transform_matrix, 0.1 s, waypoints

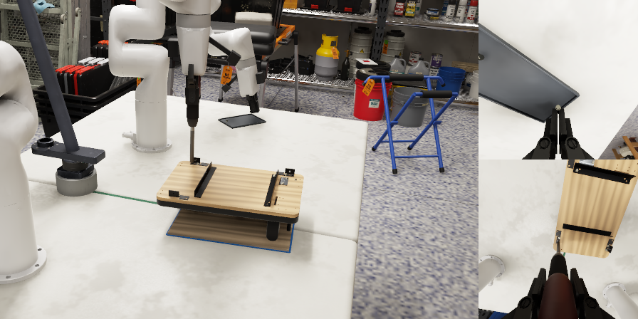R 292 55 279, 2 -1 -100, 25 -97 1, 34. L 295 717 48, 27 -1 -96, 3 100 0, 2. Camera 670 -1010 610, -22 89 -40, 96 26 5
right matrix: 0.967 0.253 0.016 0.292 0.253 -0.968 -0.005 0.055 0.014 0.009 -1.000 0.279; gripper: 0.034
left matrix: -0.963 0.035 0.266 0.295 0.034 0.999 -0.006 0.717 -0.266 0.003 -0.964 0.048; gripper: 0.002

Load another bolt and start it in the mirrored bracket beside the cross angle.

right matrix: 0.967 0.253 0.011 0.291 0.253 -0.967 -0.013 0.054 0.008 0.015 -1.000 0.275; gripper: 0.000
left matrix: -0.963 0.039 0.267 0.296 0.038 0.999 -0.009 0.717 -0.267 0.001 -0.964 0.050; gripper: 0.000
